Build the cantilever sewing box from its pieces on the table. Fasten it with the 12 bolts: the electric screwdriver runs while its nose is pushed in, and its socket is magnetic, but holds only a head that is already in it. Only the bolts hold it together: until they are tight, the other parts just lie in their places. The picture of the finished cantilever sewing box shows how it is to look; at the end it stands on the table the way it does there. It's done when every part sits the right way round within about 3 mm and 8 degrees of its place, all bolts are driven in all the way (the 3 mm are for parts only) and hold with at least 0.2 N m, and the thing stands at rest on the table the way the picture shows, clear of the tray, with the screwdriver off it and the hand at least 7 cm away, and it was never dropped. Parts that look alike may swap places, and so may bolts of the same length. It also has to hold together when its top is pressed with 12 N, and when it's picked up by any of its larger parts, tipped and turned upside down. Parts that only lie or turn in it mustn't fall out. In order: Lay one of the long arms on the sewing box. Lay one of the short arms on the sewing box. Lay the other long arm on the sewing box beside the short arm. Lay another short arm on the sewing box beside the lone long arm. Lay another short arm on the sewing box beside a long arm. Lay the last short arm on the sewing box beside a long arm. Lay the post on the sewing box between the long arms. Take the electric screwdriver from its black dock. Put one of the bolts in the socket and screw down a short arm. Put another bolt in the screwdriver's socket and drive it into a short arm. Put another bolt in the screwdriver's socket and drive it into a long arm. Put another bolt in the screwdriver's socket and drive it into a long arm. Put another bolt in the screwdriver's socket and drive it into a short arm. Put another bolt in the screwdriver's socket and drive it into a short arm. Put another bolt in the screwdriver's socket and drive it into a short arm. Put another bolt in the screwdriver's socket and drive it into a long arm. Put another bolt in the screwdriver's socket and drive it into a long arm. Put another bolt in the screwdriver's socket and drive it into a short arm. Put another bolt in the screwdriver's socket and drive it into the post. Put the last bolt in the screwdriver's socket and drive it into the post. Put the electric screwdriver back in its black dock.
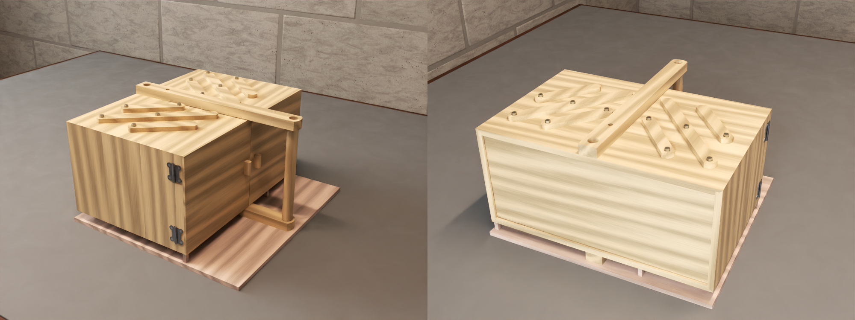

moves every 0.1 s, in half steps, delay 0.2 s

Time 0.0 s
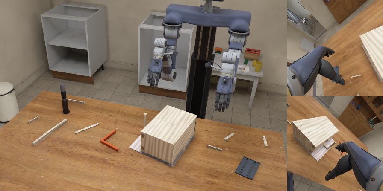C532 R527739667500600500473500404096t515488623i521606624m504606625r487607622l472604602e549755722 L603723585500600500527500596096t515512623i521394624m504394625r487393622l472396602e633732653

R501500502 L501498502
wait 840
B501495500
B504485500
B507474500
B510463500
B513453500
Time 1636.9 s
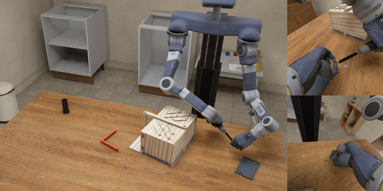C532 R609793628486596526581496559000t535564603i520538567m506537567r491533563l478531560e542733646 L635791581480589540588498547000t517462607i520450606m507456565r490458557l478459552e669751647

Rm500507493
Ri501507493 Li500503499
Rm499507493
Rr499510491
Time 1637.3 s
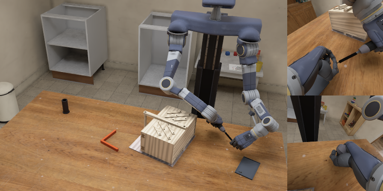C532 R609793628486596526581496559000t535564603i520538567m506537567r491533563l478531560e542733646 L635791581480589540588498547000t518460606i520450607m507456565r490458557l478459552e669751647

hold
hold
hold
hold
hold
Rl499510486
hold
hold
Rr499510490
Ri500506492
hold
hold
hold
hold
hold
hold
hold
hold
hold
hold
hold
hold
hold
Rl500510486
Ri501506493
hold
hold
hold
hold
hold
hold
Rr498510490
hold
Rm500507493
hold
Rl499510486
Rr499510490
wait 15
Rr499510490
hold
hold
hold
hold
Rl500510486
hold
hold
hold
Rm500507492
hold
hold
hold
hold
hold
hold
hold
hold
Rm500507493
hold
hold
hold
hold
hold
hold
hold
hold
Rl499510486
hold
Ri500507492
hold
hold
Rm499507493
hold
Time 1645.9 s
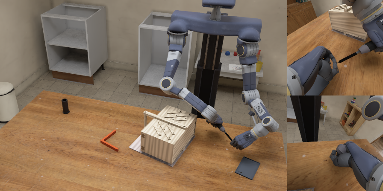C532 R609793628486596526581496559000t535564603i520538567m505537567r491533563l478531560e542733646 L635791581480589540588498547000t517460606i519450607m507456565r490458557l478459552e669751647

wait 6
Rm500507493
hold
Ri501506492
hold
hold
hold
Rm500507492
hold
Rr499510489
hold
hold
hold
Rr499510490
hold
Ri501507493l500510485
hold
Rm500507493
L499496503
hold
L499500503
hold
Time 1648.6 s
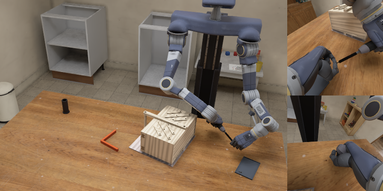C532 R609793628486596526581496559000t535564603i520539567m506537567r491533563l478531560e542733646 L635791581480589540588498547000t517460606i519450607m507456565r490458557l478459552e669751647

L499498503
Rl500510486
hold
hold
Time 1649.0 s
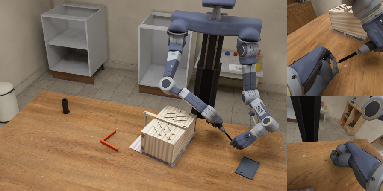C532 R609793628486596526581496559000t535564603i520539567m506537567r491533563l478531560e542733646 L635791581480589540588498547000t517460606i519450607m507456565r490458557l478459552e669751647

Rl499510486
hold
Rr498510491
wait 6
Lt500498499i500501499m500500501r500500501l500500501
Rr499510490 Lt500502500i499495500m499501505r500501504l501502503
Lt500505501i499490501m499501504l501502506
Rm500508493 Lt500506501i499490501m500500508r500501507l500501503
Ll500500502
